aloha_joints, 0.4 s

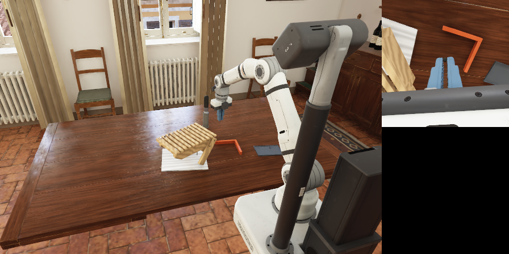R joints -8 34 86 -2 57 -4, 658 76 198, 5 -2 -100, 22 -97 3, 6. Torso joints 455. Base. Camera -505 575 874, 83 -23 -50, -27 -96 0
[-0.136, 0.593, 1.508, -0.033, 0.997, -0.074, 0.05, 0.455, 0.000, 0.000, 0.000]

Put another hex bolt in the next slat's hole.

[-0.252, 0.500, 1.681, -0.009, 0.638, -0.070, 0.00, 0.455, 0.000, 0.000, 0.000]
